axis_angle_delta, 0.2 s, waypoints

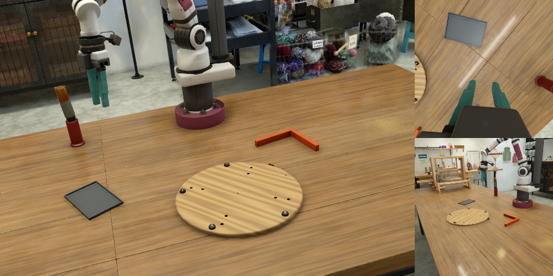R 210 -310 206, 8 -6 -99, -83 -56 -4, 30. Camera 1395 -280 634, -88 19 -45, 25 96 -10

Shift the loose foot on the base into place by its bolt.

position: 4.0 2.7 -2.3; rotation: 0.99 -0.05 -0.16 3.1
